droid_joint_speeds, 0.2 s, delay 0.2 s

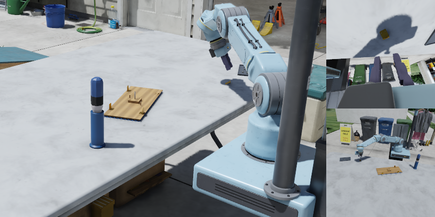R joints 40 69 -7 40 -49 103 -89, 499 -506 79, -45 -14 -88, 30 -95 0, 26. Torso joints 458. Base. Camera -468 1252 680, 55 -75 -37, -80 -60 4

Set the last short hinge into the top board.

[-0.28, 0.17, -0.28, 0.15, -0.39, -0.17, -0.02, 0.63, 0.000, 0.000, 0.000, 0.00]
